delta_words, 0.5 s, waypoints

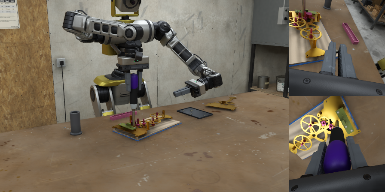R -42 262 1129, -1 100 0, -88 0 -47, 34. L 147 342 1340, -92 24 -31, -33 -3 94, 6. Base. Camera 450, 0 25 97, 100 1 0

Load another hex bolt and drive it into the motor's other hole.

R down 4 tipaway 0 close 34 L left 18 up 4 near 8 tipnear 2 cw 1 tipleft 1 B500500500
